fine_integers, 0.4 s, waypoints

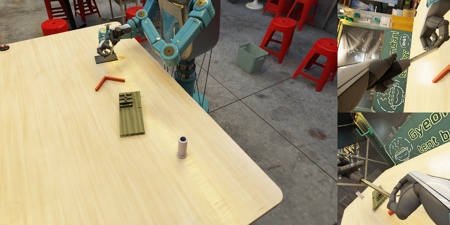R 542 -27 127, -34 92 -20, 94 34 -3, 0, tips 18 39 106, 19 51 108, 7 45 63. L 548 86 236, 57 43 -70, -80 47 -37, 0, tips 67 -95 78, 21 -31 72, 5 -29 62. Base. Camera 839 1181 833, -36 -61 -71, -87 50 1
54193,-2655,12700,-10836,-14992,-8476,0,1808,3894,10618,1925,5136,10786,668,4484,6275,54809,8635,23603,-13042,19469,500,0,6749,-9523,7813,2079,-3127,7232,469,-2938,6209,0,0,0

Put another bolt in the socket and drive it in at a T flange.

54147,-2507,13078,-10814,-14990,-8489,0,1909,4294,10418,2012,4712,10508,664,4490,6335,54757,8548,23530,-13048,19494,521,0,6474,-9561,7985,2114,-3141,6475,532,-3489,5742,11,0,4
